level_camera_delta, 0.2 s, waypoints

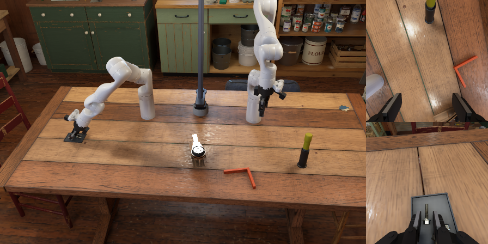R -694 1268 1579, -59 79 16, 26 0 97, 20. L 361 1009 1415, 0 100 0, -39 0 -92, 81. Camera 2060, -2 60 80, 100 4 0

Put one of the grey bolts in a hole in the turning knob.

R500500500500500500487
